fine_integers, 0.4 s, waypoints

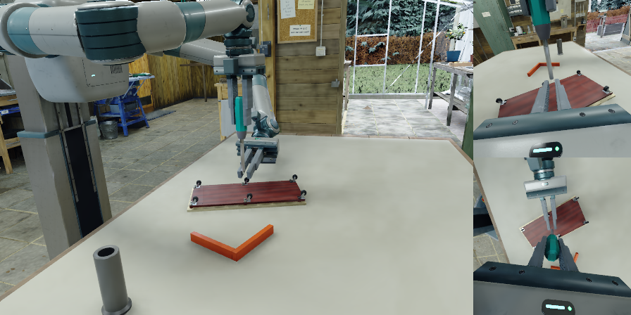R 599 -74 982, -1 0 -100, 96 -28 0, 28. L 599 -62 829, 0 -97 -26, -100 0 0, 16. Base. Camera 882 -897 1156, -33 89 -30, 94 33 -5
59902,-7429,98204,-25123,-18861,106,2807,59907,-6152,82866,14048,-13943,10720,1561,0,0,0

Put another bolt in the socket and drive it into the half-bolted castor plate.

59833,-7465,98445,-25122,-18860,99,18,59949,-3670,83449,14055,-13940,10731,1561,0,8,-1
